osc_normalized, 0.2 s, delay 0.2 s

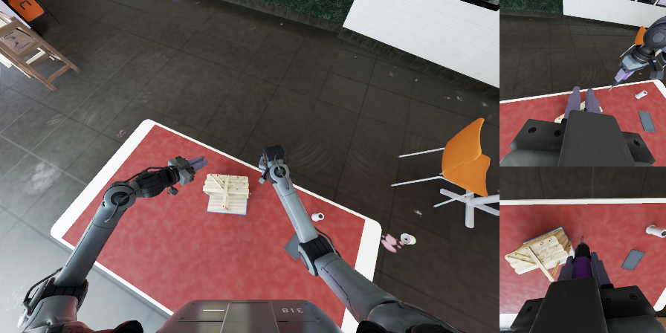R 486 -89 342, -1 0 -100, -28 -96 0, 31. L 480 192 504, 60 -60 -53, -71 -71 0, 13. Base. Head 0 69. Camera 216 1 1125, 36 0 -93, 0 -100 0

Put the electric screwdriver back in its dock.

[0.000, 0.000, 0.000, 0.000, 0.000, 0.000, 0.54, 0.000, 0.000, 0.000, 0.000, 0.000, 0.000, 0.72, -0.060, -0.183, -0.155, 0.000, 0.000]
